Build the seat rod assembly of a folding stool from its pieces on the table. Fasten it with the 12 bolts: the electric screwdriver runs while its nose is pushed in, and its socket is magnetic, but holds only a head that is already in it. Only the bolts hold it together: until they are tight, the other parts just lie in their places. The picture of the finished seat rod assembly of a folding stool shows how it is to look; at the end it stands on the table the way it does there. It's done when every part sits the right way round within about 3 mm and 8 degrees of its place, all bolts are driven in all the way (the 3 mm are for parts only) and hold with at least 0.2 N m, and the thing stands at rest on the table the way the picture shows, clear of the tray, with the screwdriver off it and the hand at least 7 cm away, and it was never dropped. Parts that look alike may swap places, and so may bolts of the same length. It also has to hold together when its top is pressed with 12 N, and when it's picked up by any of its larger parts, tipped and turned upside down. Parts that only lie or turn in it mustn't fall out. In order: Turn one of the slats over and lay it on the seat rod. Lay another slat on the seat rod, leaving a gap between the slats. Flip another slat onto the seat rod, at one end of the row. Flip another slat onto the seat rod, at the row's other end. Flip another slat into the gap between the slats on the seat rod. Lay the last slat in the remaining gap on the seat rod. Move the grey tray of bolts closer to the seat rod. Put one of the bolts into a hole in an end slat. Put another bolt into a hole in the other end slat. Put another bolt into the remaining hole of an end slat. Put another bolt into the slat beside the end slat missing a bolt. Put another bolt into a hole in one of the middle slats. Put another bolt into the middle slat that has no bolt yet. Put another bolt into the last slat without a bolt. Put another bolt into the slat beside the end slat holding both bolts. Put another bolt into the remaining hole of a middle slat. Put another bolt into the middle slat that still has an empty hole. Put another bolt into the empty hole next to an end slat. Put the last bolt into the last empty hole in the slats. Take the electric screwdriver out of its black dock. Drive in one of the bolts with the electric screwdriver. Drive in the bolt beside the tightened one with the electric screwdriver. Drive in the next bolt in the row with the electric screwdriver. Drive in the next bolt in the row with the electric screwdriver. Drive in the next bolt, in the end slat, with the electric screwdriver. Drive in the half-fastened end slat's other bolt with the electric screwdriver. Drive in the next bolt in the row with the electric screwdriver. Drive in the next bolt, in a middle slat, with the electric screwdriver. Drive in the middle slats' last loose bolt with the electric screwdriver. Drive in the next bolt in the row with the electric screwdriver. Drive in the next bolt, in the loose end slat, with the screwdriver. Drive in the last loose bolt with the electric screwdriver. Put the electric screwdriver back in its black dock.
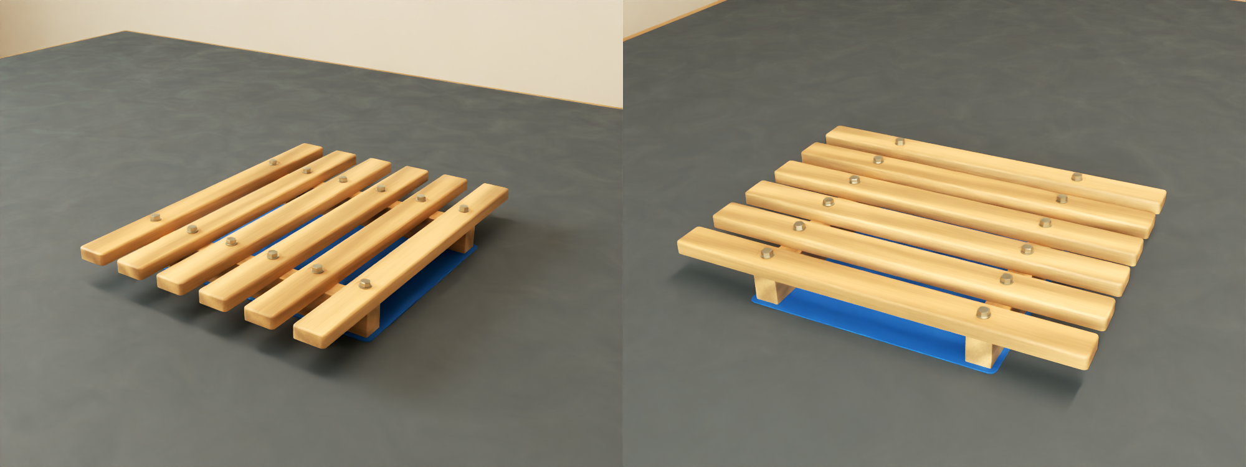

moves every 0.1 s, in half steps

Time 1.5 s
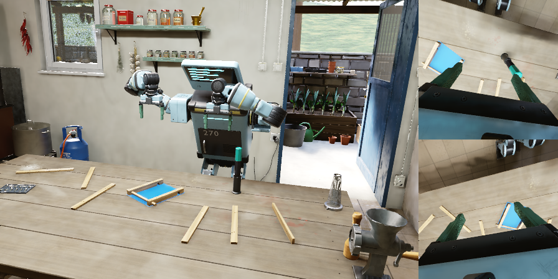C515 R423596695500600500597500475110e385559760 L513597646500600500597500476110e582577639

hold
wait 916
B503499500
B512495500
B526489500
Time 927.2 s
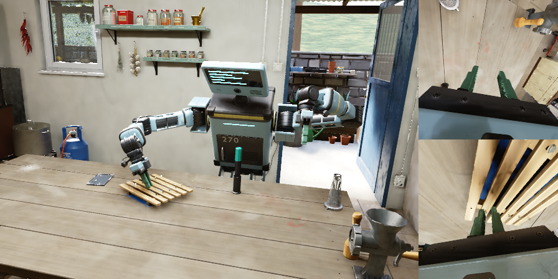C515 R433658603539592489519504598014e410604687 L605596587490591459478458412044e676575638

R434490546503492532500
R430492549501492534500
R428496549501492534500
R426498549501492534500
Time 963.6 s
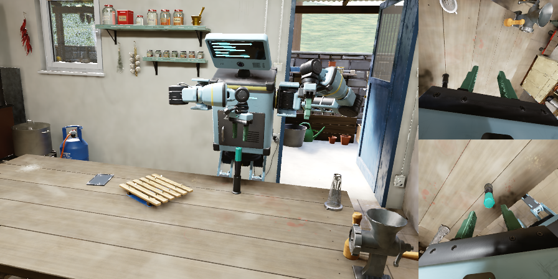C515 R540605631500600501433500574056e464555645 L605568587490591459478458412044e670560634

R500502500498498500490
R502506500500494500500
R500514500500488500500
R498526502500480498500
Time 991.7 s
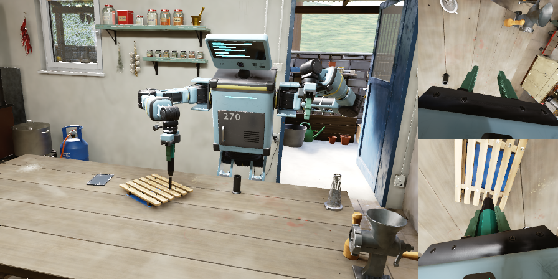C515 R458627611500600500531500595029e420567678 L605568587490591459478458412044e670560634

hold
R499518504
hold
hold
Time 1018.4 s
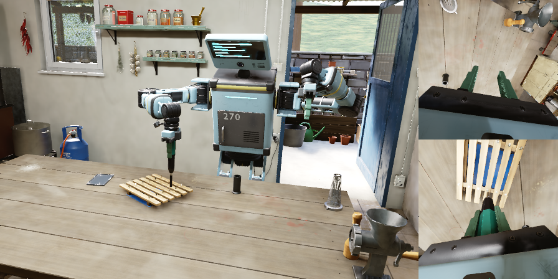C515 R459623611500600500531500595029e420565678 L605568587490591459478458412044e670560634

R488512504
R492512501
R496510501
R498510500
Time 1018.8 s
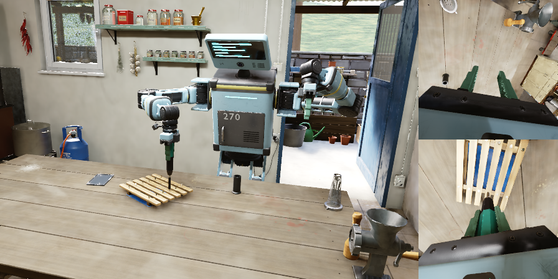C515 R457626611500600500531500595029e419566679 L605568587490591459478458412044e670560634

R498508500
R500510500
R500514500
R500512500
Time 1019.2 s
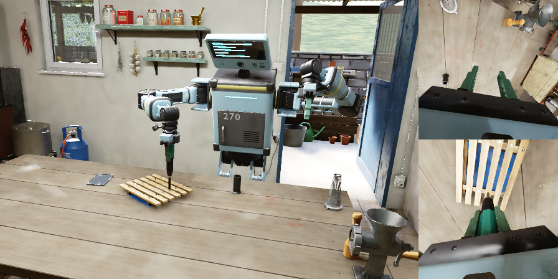C515 R457627611500600500531500595029e420567678 L605568587490591459478458412044e670560634

R500512500
hold
hold
hold
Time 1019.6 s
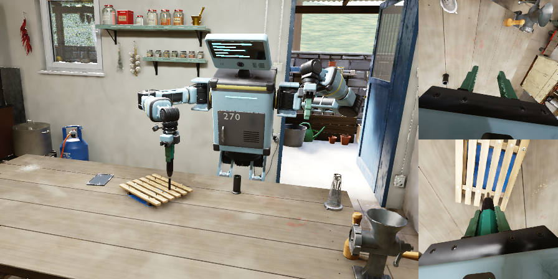C515 R457628611500600500531500595029e420567678 L605568587490591459478458412044e670560634

hold
hold
hold
R500508500
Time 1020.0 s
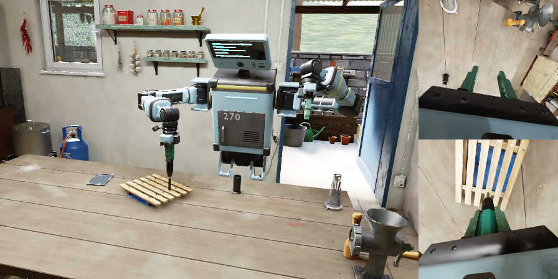C515 R457628611500600500531500595029e420567678 L605568587490591459478458412044e670560634

hold
hold
hold
hold
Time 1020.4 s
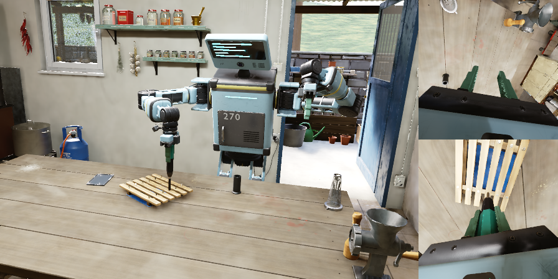C515 R457628611500600500531500595029e420567678 L605568587490591459478458412044e670560634

hold
hold
R500508500
hold
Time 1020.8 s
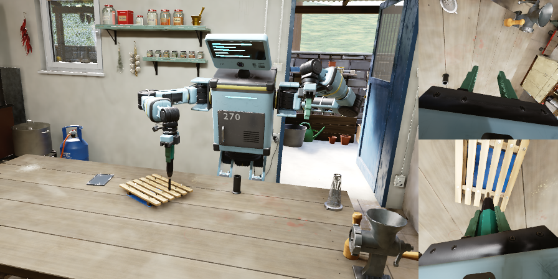C515 R457628611500600500531500595029e420567678 L605568587490591459478458412044e670560634

hold
hold
hold
R500508500
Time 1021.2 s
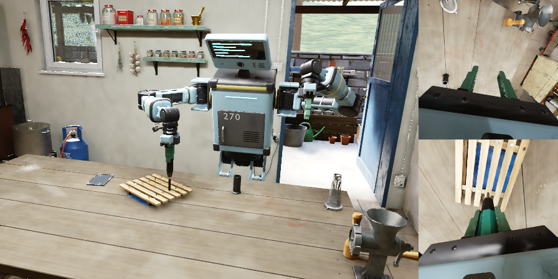C515 R457628611500600500531500595029e420568678 L605568587490591459478458412044e670560634

hold
hold
hold
R500508500
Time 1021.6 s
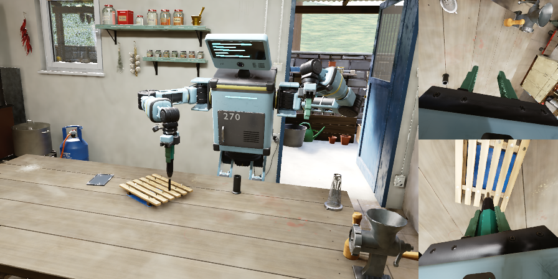C515 R457629611500600500531500595029e420568678 L605568587490591459478458412044e670560634

hold
hold
R500508500
hold
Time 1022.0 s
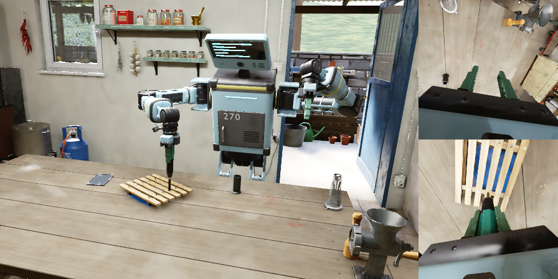C515 R457629611499600500531500595029e420568678 L605568587490591459478458412044e670560634

hold
hold
R500508502
hold
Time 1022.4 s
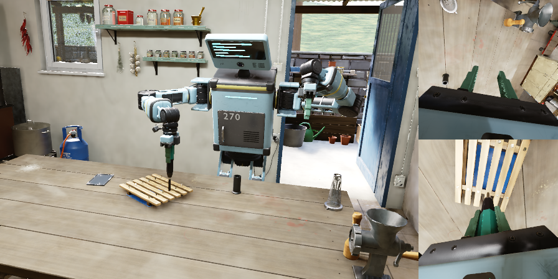C515 R457629611499600500531500595029e420568678 L605568587490591459478458412044e670560634

hold
hold
hold
hold
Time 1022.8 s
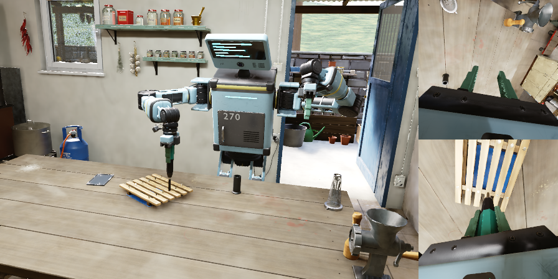C515 R457629611499600500531500595029e420568678 L605568587490591459478458412044e670560634

hold
hold
hold
hold
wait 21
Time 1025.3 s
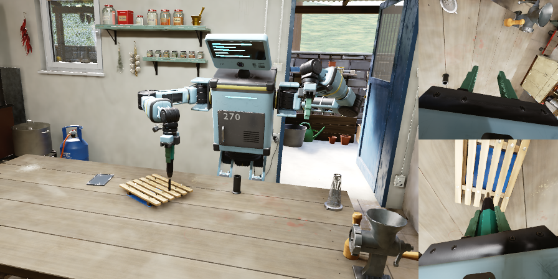C515 R457629611499600500531500595029e420568678 L605568587490591459478458412044e670560634

R500502500
R500494500
R500484500
R500472500
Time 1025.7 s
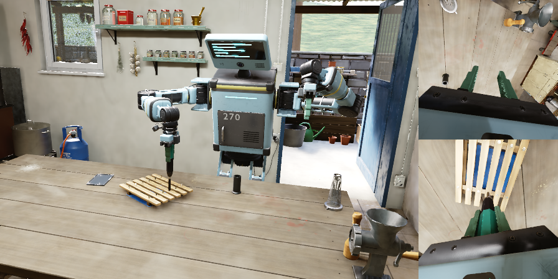C515 R457627611500600500531500595029e419567679 L605568586490591459478458412044e670560634

R490466489e501480496
R478476477
R471490470
R471500468
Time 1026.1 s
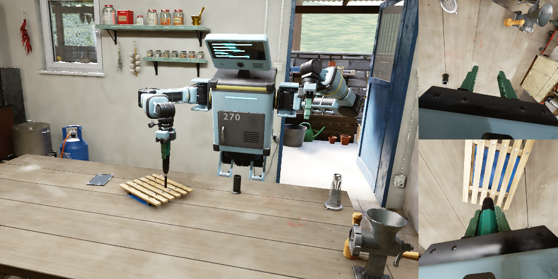C515 R452623606500600500531500595029e420565677 L605568587490591459478458412044e670560634

R481510479
R493514491
R498514498
R500512500
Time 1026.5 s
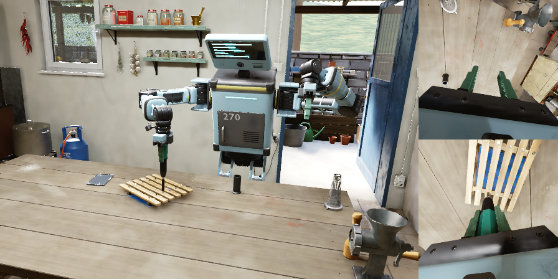C515 R450626604500600500531500595029e421566676 L605568587490591459478458412044e670560634

R500508500
R500510500
R500514500
R500516500
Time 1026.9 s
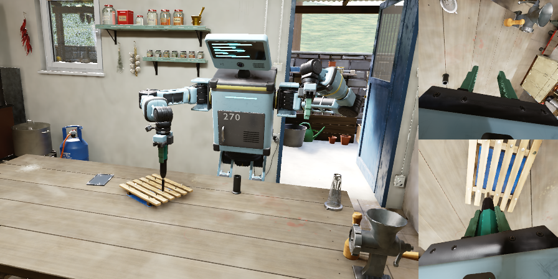C515 R451627604499600500531500595029e422567675 L605568587490591459478458412044e670560634

R500514500
R500514500
hold
hold
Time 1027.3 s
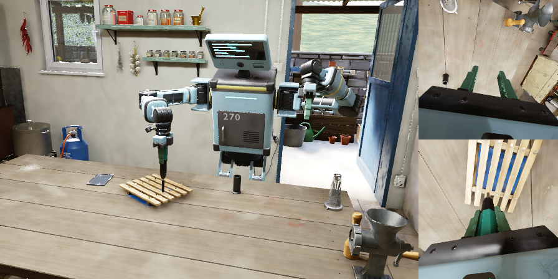C515 R451628604500600500531500595029e422567675 L605568587490591459478458412044e670560634

hold
hold
hold
R500510500
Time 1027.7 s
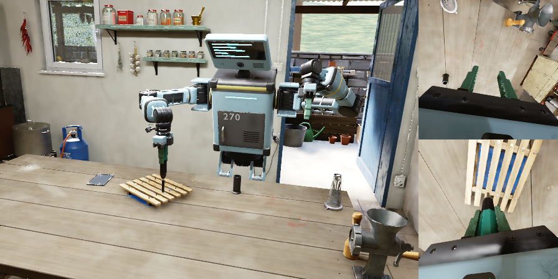C515 R451628604500600500531500595029e422567675 L605568587490591459478458412044e670560634

hold
hold
hold
hold
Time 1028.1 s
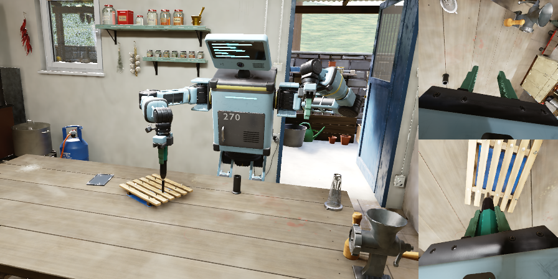C515 R451628604500600500531500595029e422567675 L605568587490591459478458412044e670560634

hold
R500510500
hold
hold
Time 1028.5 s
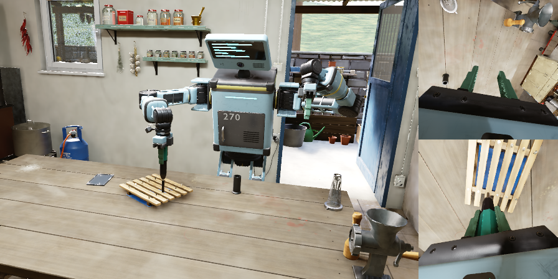C515 R450628604500600500531500595029e422567675 L605568587490591459478458412044e670560634

hold
hold
R500510500
hold
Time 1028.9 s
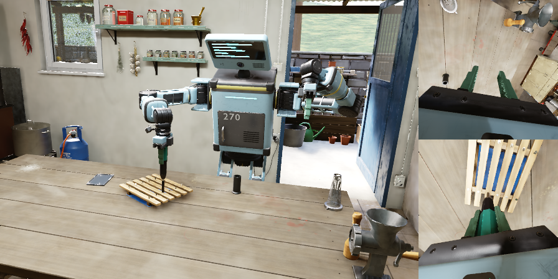C515 R450628604500600500531500595029e422567675 L605568587490591459478458412044e670560634

hold
R502510502
hold
R500510502
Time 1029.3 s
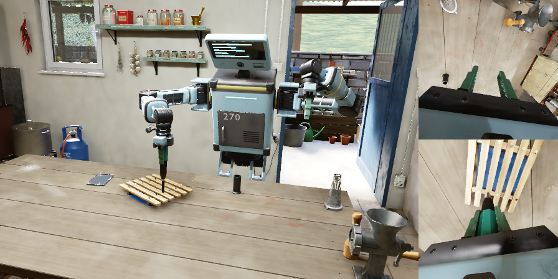C515 R451628604499600500531500595029e422567675 L605568587490591459478458412044e670560634

hold
R500510500
hold
hold
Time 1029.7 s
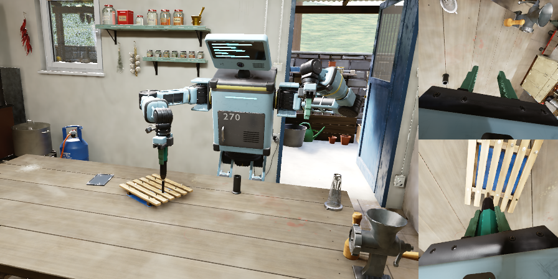C515 R451628604500600500531500595029e422567675 L605568587490591459478458412044e670560634

hold
hold
hold
R500510500
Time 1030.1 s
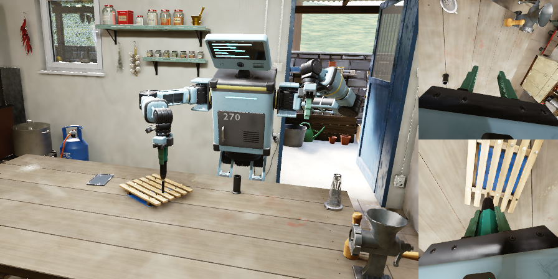C515 R451629604500600500531500595029e422567675 L605568587490591459478458412044e670560634

hold
R500510502
hold
hold
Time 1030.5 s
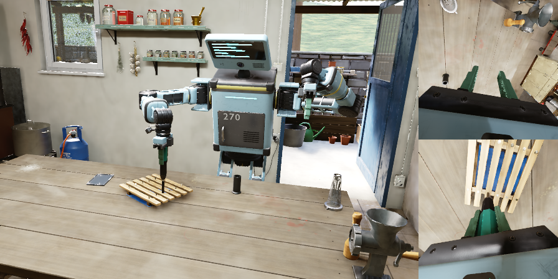C515 R451629604499600500531500595029e422568675 L605568587490591459478458412044e670560634

hold
hold
hold
hold
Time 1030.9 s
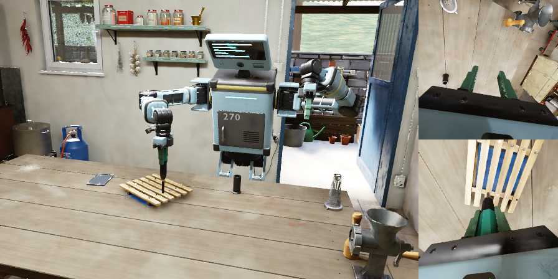C515 R451629604500600500531500595029e422568675 L605568587490591459478458412044e670560634

hold
hold
hold
hold
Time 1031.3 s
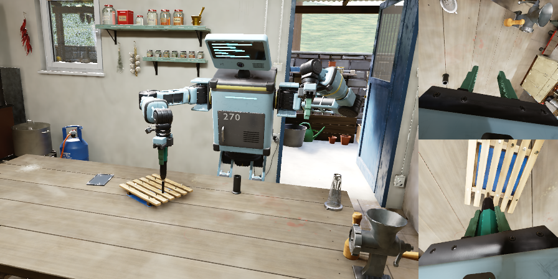C515 R450629604500600500531500595029e422568675 L605568587490591459478458412044e670560634

hold
hold
hold
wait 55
R500506500
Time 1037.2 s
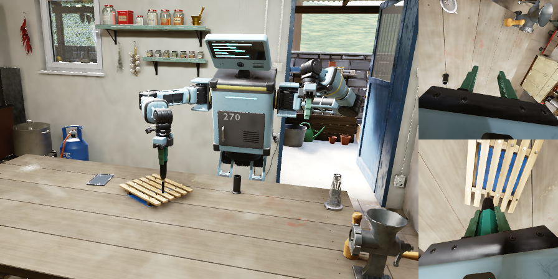C515 R451629604499600500531500595029e422568675 L605568587490591459478458412044e670560634

R500500500
R500492500
R500482498
R497468494
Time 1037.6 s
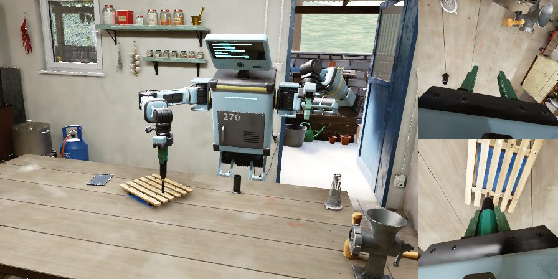C515 R450627604500600500531500595029e421567675 L605568586490591459478458412044e670560634

R485466484
R476480475
R471494470
R474504472
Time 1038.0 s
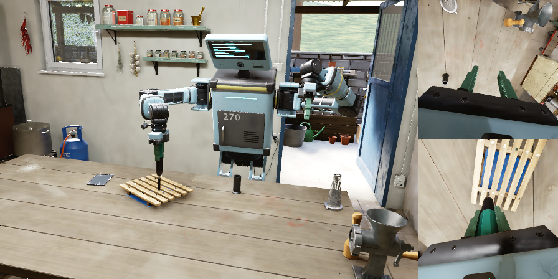C515 R446623599500600500531500595029e423565673 L605568587490591459478458412044e670560634

R485510482
R497512494
R500512500
R500510500
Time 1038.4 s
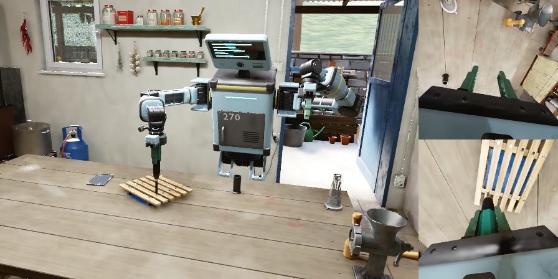C515 R444626597500600500531500595029e425567671 L605568587490591459478458412044e670560634

R500508500
R500510500
R500514500
R500514500
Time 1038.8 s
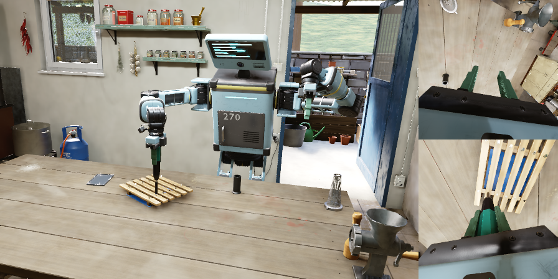C515 R444627597500600500531500595029e425567671 L605568587490591459478458412044e670560634

R500514500
R500512500
hold
hold
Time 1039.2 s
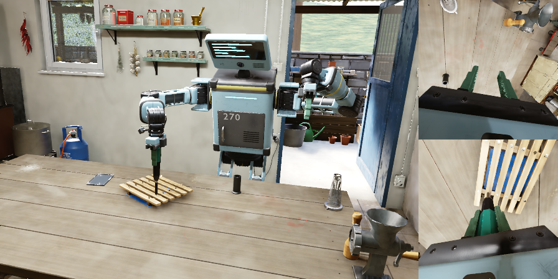C515 R444627597499600500531500595029e425568671 L605568587490591459478458412044e670560634

R498508500
R498510500
hold
hold
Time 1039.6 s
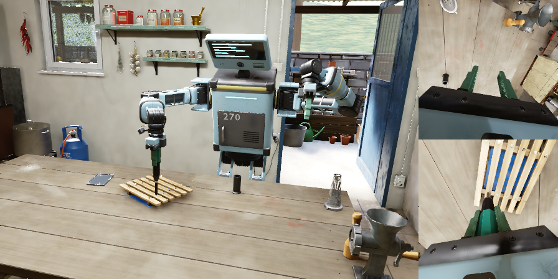C515 R444628597500600500531500595029e425568671 L605568587490591459478458412044e670560634

hold
hold
R500510500
hold
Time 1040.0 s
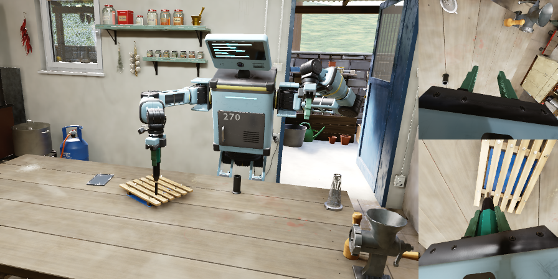C515 R444628597500600500531500595029e425568671 L605568587490591459478458412044e670560634

hold
hold
R502510500
hold
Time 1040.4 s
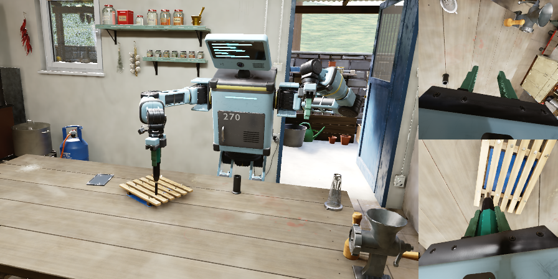C515 R444628597500600500531500595029e425568671 L605568587490591459478458412044e670560634

hold
R500508500
hold
hold
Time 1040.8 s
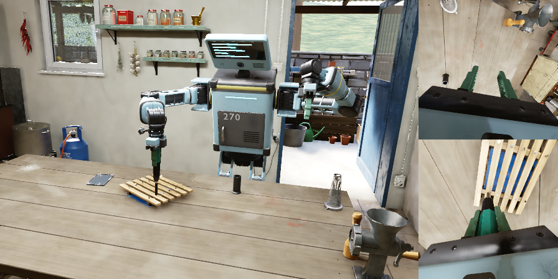C515 R444628597499600500531500595029e425568671 L605568587490591459478458412044e670560634

R500510500
hold
hold
hold
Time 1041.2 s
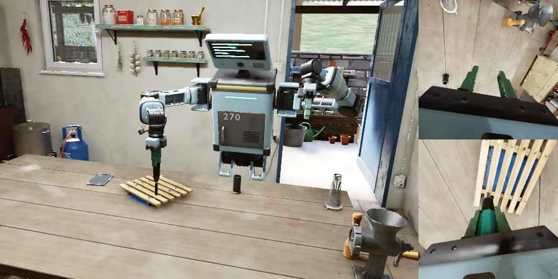C515 R444628597499600500531500595029e425568671 L605568587490591459478458412044e670560634

hold
hold
hold
hold
